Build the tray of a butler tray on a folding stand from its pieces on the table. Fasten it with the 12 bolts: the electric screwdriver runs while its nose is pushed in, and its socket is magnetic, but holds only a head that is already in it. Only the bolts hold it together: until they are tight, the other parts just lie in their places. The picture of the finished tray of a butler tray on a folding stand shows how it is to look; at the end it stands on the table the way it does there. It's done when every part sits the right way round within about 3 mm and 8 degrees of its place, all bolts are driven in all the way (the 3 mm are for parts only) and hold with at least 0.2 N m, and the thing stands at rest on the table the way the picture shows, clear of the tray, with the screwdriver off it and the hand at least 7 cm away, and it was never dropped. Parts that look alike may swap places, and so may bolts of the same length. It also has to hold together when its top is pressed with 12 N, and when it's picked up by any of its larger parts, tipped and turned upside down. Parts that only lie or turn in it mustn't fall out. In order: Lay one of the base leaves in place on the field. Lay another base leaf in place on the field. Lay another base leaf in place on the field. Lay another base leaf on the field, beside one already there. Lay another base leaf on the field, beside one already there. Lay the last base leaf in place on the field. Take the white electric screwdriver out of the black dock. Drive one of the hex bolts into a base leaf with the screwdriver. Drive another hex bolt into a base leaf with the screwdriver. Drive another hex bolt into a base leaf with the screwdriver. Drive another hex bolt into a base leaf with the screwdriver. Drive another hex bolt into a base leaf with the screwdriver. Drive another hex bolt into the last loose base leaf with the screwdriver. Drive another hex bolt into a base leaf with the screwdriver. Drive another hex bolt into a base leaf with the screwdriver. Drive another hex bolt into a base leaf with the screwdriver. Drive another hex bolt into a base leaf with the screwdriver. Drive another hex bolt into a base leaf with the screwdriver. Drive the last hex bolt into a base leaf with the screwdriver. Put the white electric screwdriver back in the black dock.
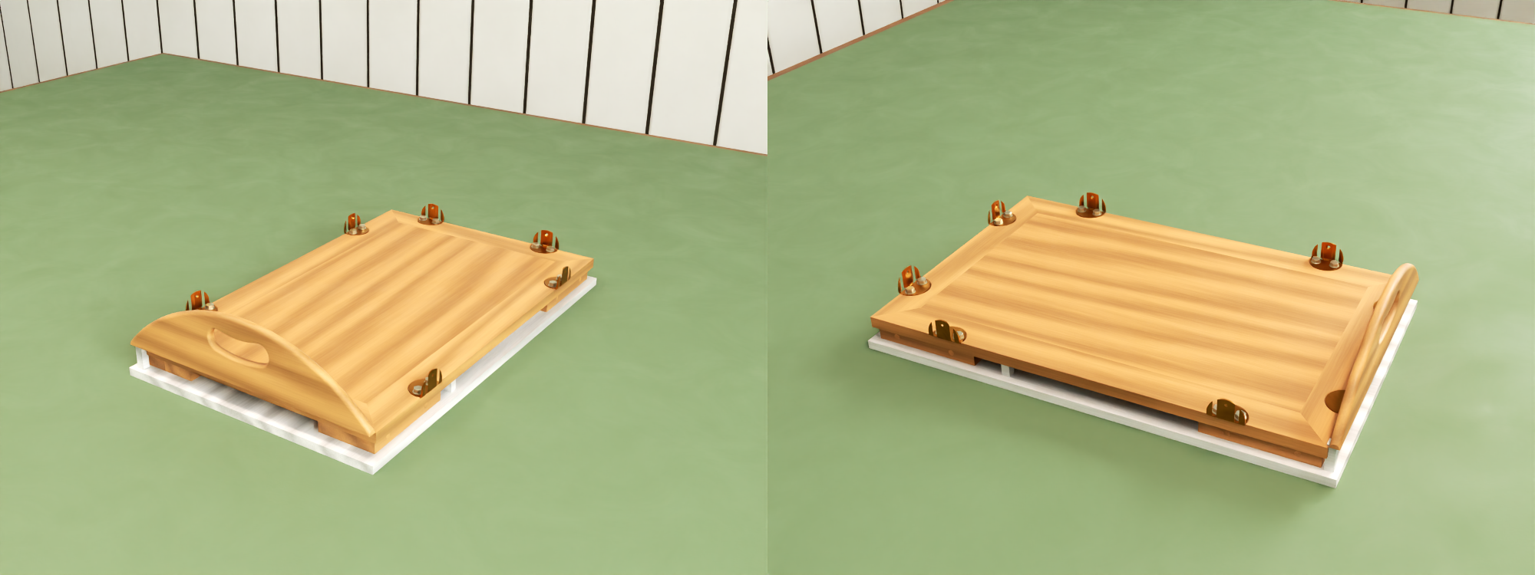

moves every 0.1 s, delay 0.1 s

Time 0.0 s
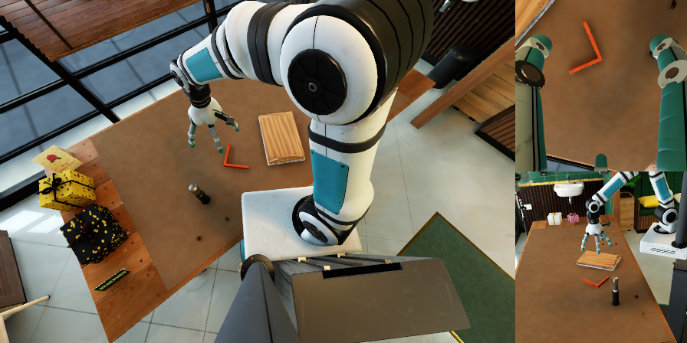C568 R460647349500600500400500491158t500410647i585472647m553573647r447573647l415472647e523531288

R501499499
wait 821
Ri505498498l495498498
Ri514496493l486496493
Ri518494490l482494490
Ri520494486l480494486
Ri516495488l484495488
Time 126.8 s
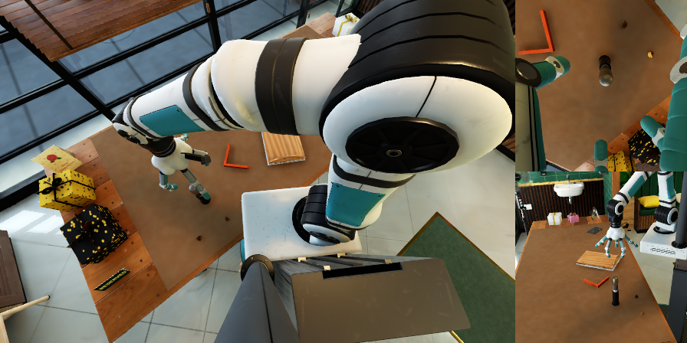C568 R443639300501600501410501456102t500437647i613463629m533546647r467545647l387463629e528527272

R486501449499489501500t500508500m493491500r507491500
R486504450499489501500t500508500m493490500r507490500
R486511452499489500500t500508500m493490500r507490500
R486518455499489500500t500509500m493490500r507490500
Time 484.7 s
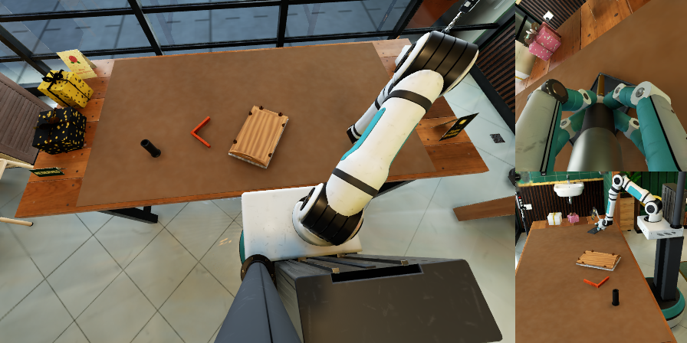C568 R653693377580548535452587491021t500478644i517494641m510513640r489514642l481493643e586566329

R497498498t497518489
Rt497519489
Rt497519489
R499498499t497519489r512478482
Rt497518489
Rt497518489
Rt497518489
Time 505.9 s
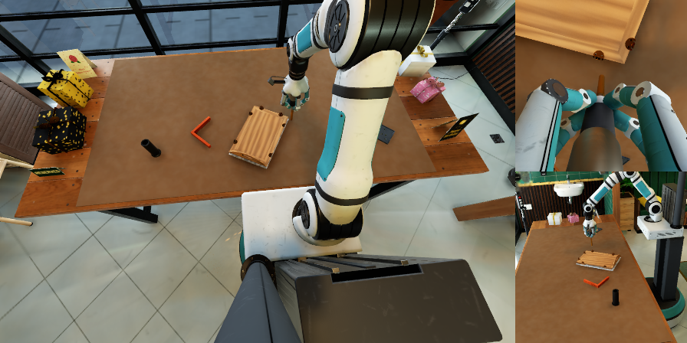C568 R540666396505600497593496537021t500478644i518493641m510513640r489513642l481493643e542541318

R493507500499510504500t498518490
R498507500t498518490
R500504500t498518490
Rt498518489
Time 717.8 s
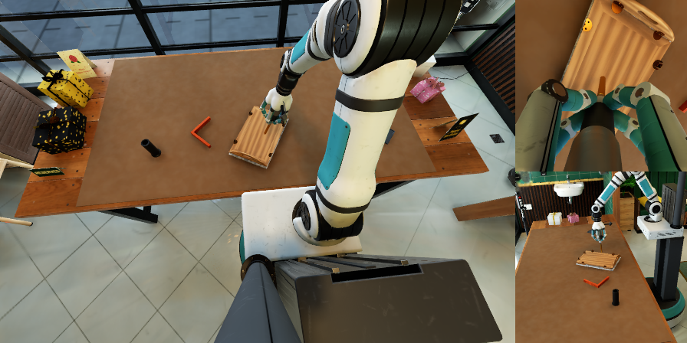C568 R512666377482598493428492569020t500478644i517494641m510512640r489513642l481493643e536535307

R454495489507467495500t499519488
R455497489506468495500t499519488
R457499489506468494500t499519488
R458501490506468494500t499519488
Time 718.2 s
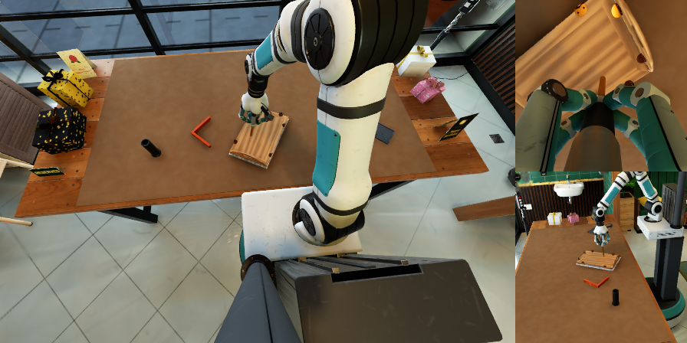C568 R493665373494600497403495525020t500478644i517494641m510512640r489513642l481493643e527536304

R459503490506469495500t499519488
R465505491504474496500t499519488
R473506492503480496500t499519488
R484507496502488498500t499519488
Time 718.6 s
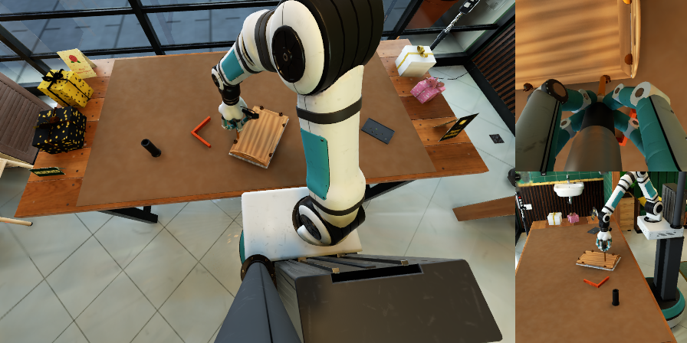C568 R476667370502600504402503482020t500478644i517494641m510512640r489513642l481493643e518538304

R494507498500495499500t499519488
R499504500t499519488
Rt499519488
R501498499t499519488
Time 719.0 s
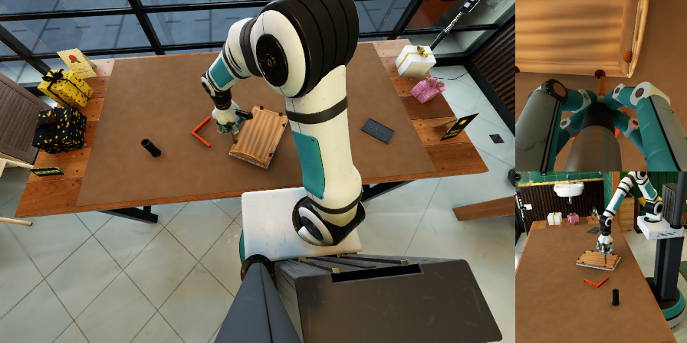C568 R473671369504600504403505475020t500478644i517494641m510512640r489513642l481493643e516540305

Rt499519488
Rt499519488
Rt499519488
Rt499519488
Rt499519488
Rt499519488
Rt499519488
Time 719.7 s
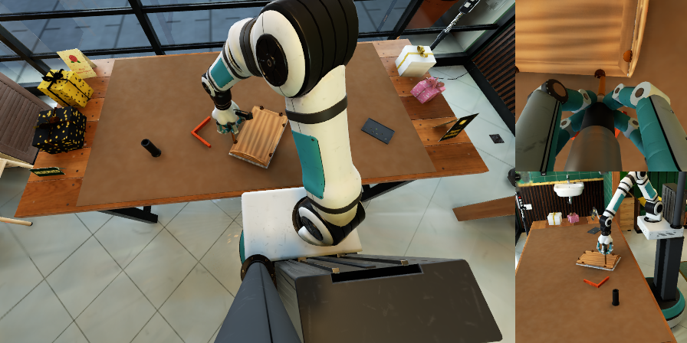C568 R473671369504600504403505475020t500478644i517494641m510512640r489513642l481493643e516539305

Rt499519488
Rt499519488
Rt499519488
Rt499519488
Rt499519488
Rt499519488
Rt499519488
Rt499519488
Rt499519488
Rt499519488
Rt499519488
Rt499519488
Rt499519488
Rt499519488
Rt499519488
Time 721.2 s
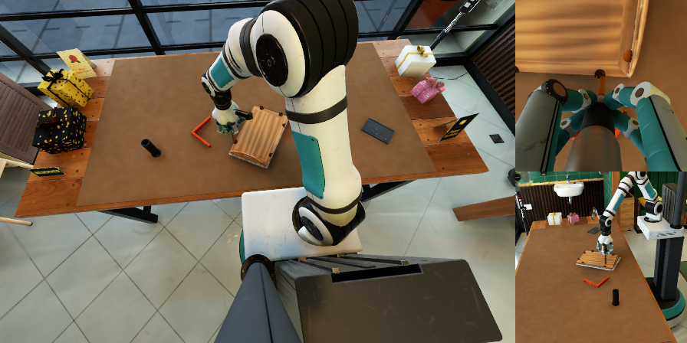C568 R473671369504600504403505475020t500478644i517494641m510512640r489513642l481493643e516539305

Rt499519488
R502500499t499519488
R503503498t499519488
R503505498t499519488
R502505498t499519488
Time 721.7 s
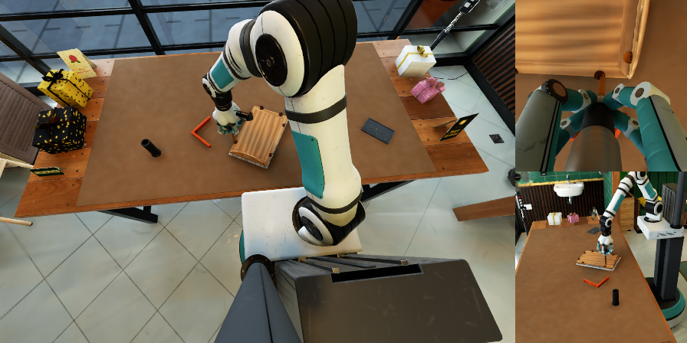C568 R473672369504600504403505475020t500478644i517494641m510512640r489513642l481493643e516540306

R501504499t499519488
R500502500t499519488
R499500500t499519488
R500499499t499519488
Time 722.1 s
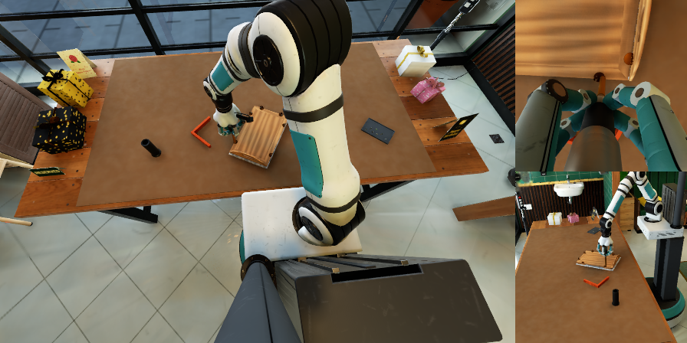C568 R473674369504600504403505475020t500478644i517494641m510512640r489513642l481493643e515541307

R501499499t499519488
R502499499t499519488
Rt499519488
R501499500t499519488
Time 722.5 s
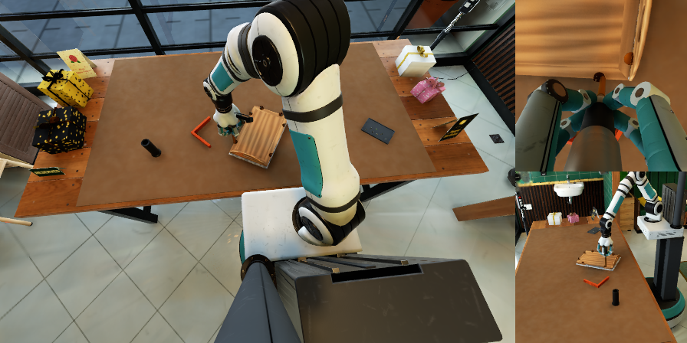C568 R473675369504600504403505475020t500478644i517494641m510512640r489513642l481493643e515541307

R501499500t499519488
R501499499t499519488
R501499499t499519488
Rt499519488
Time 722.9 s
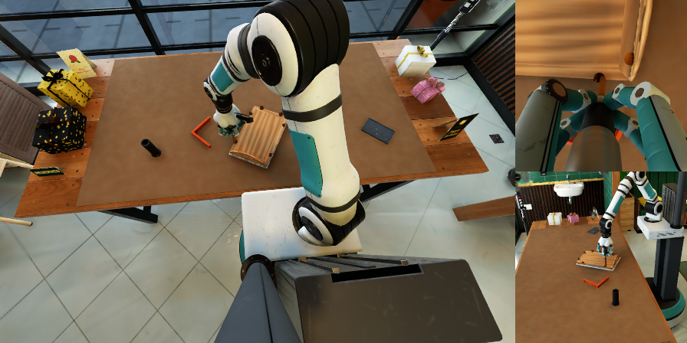C568 R473675369504600504403505475020t500478643i517494641m510512640r489513642l481493643e515541307

Rt499519488
Rt499519488
Rt499519488
Rt499519488
Rt499519488
Rt499519488
Rt499519488
Rt499519488
Rt499519488
Rt499519488
Rt499519488
Rt499519488
Rt499519488
Rt499519488
Rt499519488
R501499499t499519488
R501500499t499519488
R501501499t499519488
R501501499t499519488
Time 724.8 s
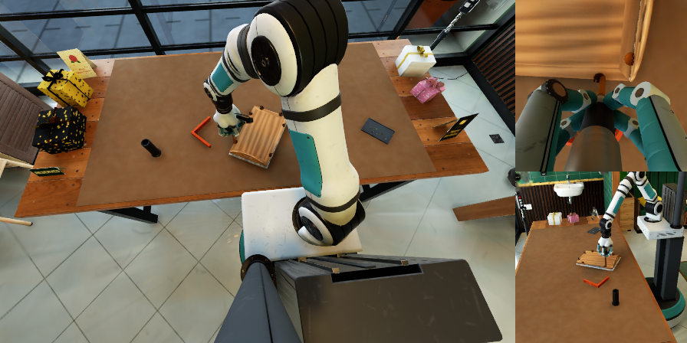C568 R473676369504600504403505475020t500478643i517494641m510512640r489513641l481493643e514541308

Rt499519488
Rt499519488
R501501499t499519488
Rt499519488
Rt499519488
Rt499519488
Rt499519488
Rt499519488
Rt499519488
Rt499519488
Rt499519488
Rt499519488
Rt499519488
Rt499519488
Rt499519488
Rt499519488
Rt499519488
Rt499519488
Rt499519488
R502500498t499519488
R502499498t499519488
R502500498t499519488
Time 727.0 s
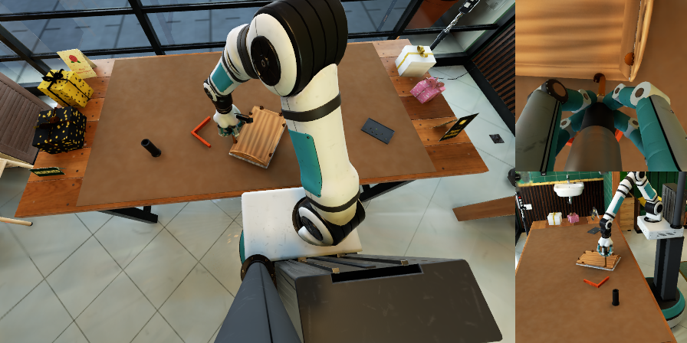C568 R473675369504600504403505475020t500479643i517494641m510512640r489513641l481493643e514541308

R502500498t499519488m488484486
R502499498t499519488
Rt499519488
R501499499t499519488
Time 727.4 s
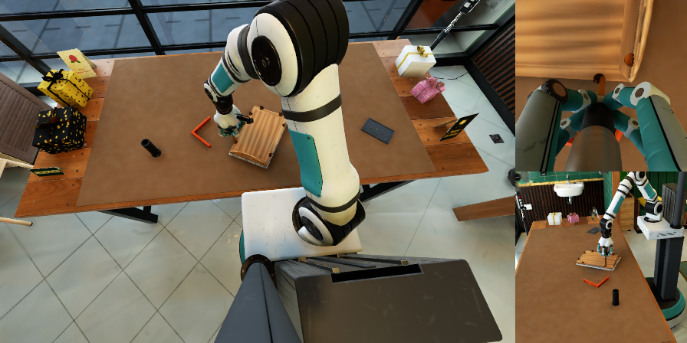C568 R474676369504600505403505475020t500479643i517494641m509512640r489513641l481493643e515541307

R500499500t499519488
Rt499519488
Rt499519488
Rt499519488
Rt499519488
Rt499519488
Rt499519488
Rt498519488
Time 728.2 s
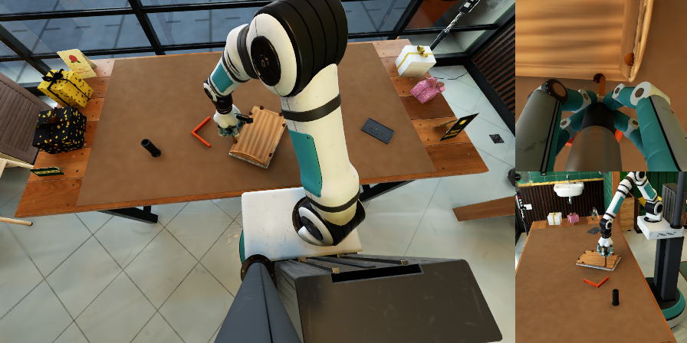C568 R473676369504600504403505475020t500478643i517494641m509512640r489513641l481493643e514541308

Rt498519488
Rt498519488
Rt498519488
Rt498519488
Rt498519488
Rt498519488
Rt498519488
Rt498519488
Rt498519488
Rt498519488
Rt498519488
Rt498519488
Rt498519488
Rt498519488
Rt498519488
Rt498519488
Rt498519488
Rt498519488
Rt498519488
R501500499t498519488
R501502499t498519488
R501505500t498519488
R501506500t498519488
Rt498519489i478506485m489484487
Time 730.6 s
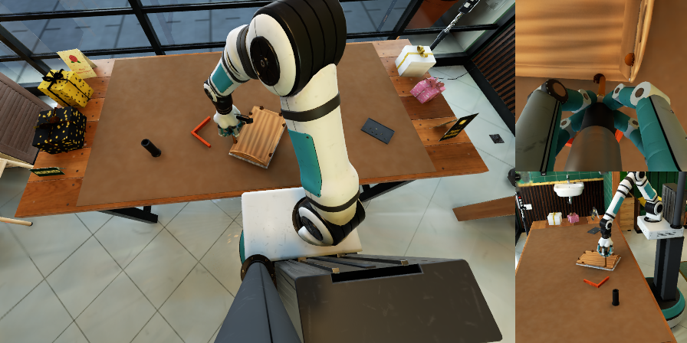C568 R473677369504600504403505475020t500479643i517494641m509512640r489513641l481493643e514542309

R502503499t498519489
Rt498519489
R502504499t498519489
Rt498519489
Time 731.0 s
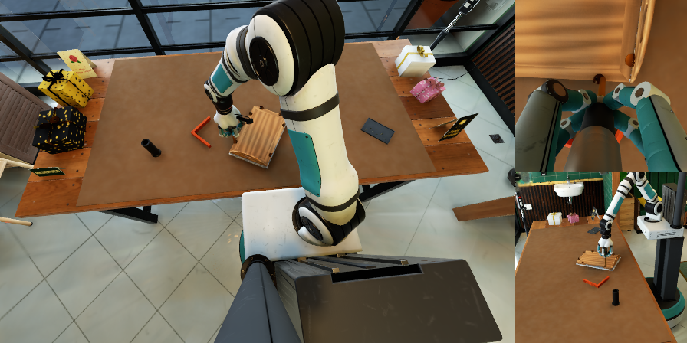C568 R473677369504600504403505475020t500479644i517494641m510512640r489513641l481493643e514542309

Rt498519489
R502503500t498519489
Rt498519489
Rt498519489
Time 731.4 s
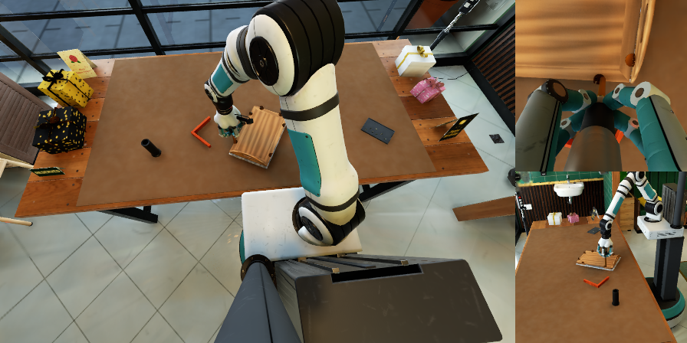C568 R473677369504600504403505475020t500479644i517494641m510512640r490513641l481493643e514542309

Rt498519489
R501504499t498519489
Rt498519489
Rt498519488
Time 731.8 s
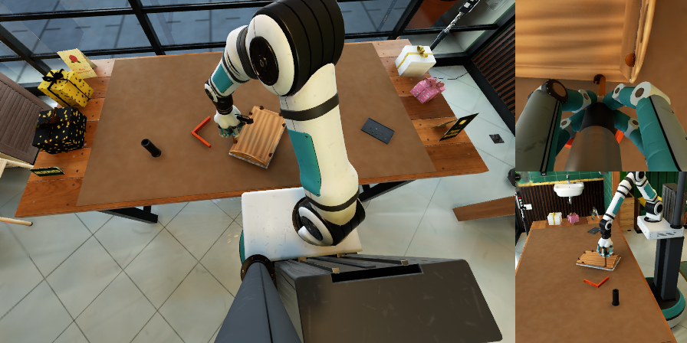C568 R473677369504600504403505475020t500478644i517494641m510512640r490513641l481493643e514542309

Rt498519488
R501504500t498519488
Rt498519489
R501504499t498519489
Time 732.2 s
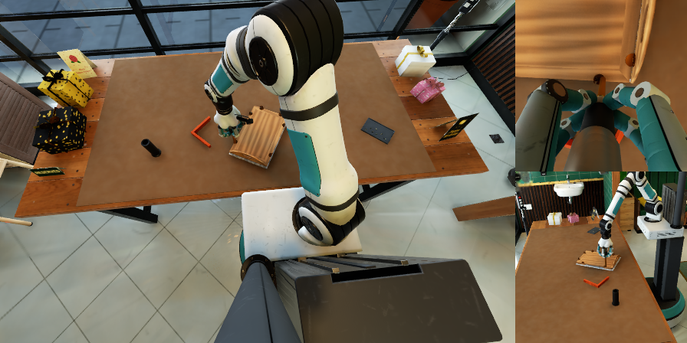C568 R473677369504600504403505475020t500479643i517494641m510512640r490513641l481493642e513542309

Rt498519489
R502504499t498519488
Rt498519488
Rt498519488
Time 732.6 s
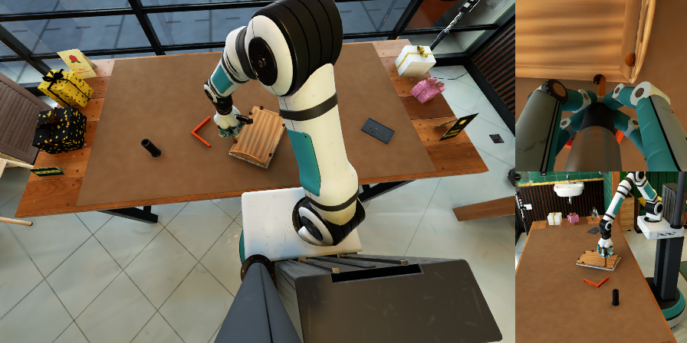C568 R473678369504600504403505475020t500479643i517494641m510512640r490513641l481493642e513542309

Rt498519489
Rt498519489
Rt498519488i478508485m486486487l527502483
R502503498t499519488i478510485r509479484l526499483
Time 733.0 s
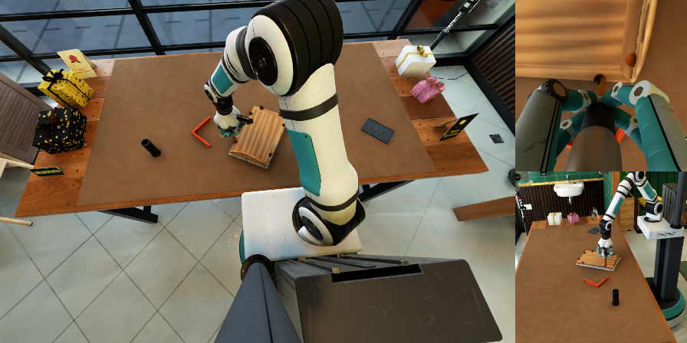C568 R473678369504600505403505474020t500478644i517492641m512511640r492514641l482495642e513542309

R501502498t499519488l526501483
R501498498t499519488
R502497499t499519488
R502499499t499519488
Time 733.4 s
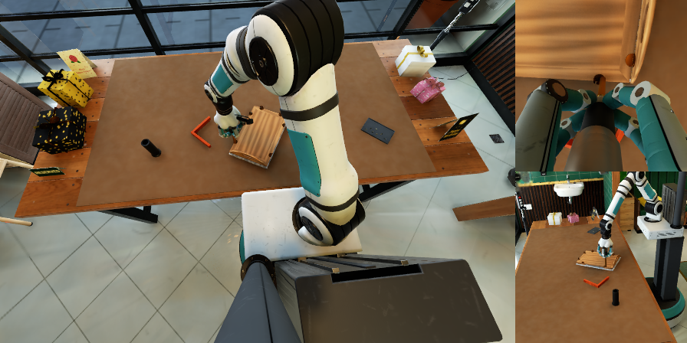C568 R473677369504600504403505475020t500478644i517493641m510512640r490514641l481494643e514542308

Rt499519488
Rt499519488
Rt499519488r510480484
Rt499519488
